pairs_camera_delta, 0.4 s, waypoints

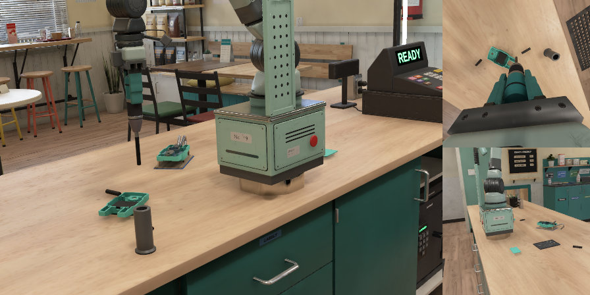R -211 -122 1402, 4 97 26, 38 22 -90, 36. Camera 552, -5 -97 -26

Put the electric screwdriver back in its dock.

position x=+23 y=+59 z=-152 rotation rx=-0.8 ry=-20.2 rz=-6.0 grip=-36
